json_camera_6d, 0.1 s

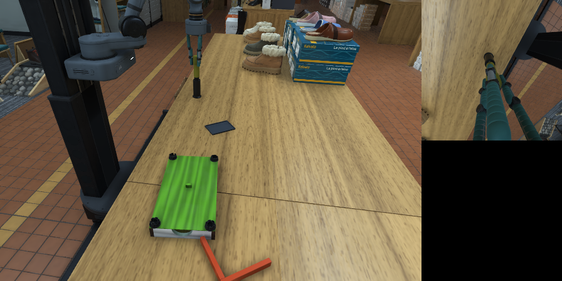R -72 -396 1313, -2 84 55, -54 45 -71, 34. Base. Camera 610, 2 -82 -57
{"arm": {"position": [-0.072, -0.396, 1.313], "rotation": [0.839, 0.310, -0.446, -0.543, 0.451, -0.709], "gripper": 0.034}, "base": [0.000, 0.000, 0.000]}

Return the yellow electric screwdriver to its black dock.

{"arm": {"position": [-0.073, -0.393, 1.313], "rotation": [0.840, 0.310, -0.444, -0.542, 0.452, -0.709], "gripper": 0.024}, "base": [0.000, 0.000, 0.000]}
